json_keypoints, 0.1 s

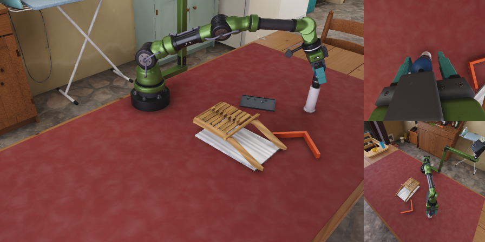R 515 451 162, 33 28 -90, 66 -75 1, 64. Camera 985 -755 771, -59 56 -58, 69 73 1
{"arm": {"points": [475.7, 417.8, 270.0, 486.9, 482.7, 161.2, 542.8, 419.8, 161.9]}}

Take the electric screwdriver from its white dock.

{"arm": {"points": [476.3, 417.0, 270.2, 500.2, 467.4, 161.6, 529.7, 434.6, 161.8]}}
